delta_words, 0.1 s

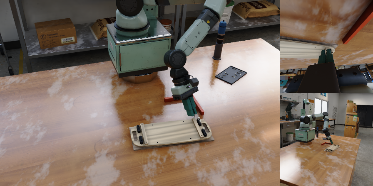R 207 730 864, 33 86 -38, 78 -2 63, 6. Camera 1541, 0 59 81, 100 0 0

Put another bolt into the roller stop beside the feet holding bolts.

R right 1 down 3 away 2 tipaway 0 close 2
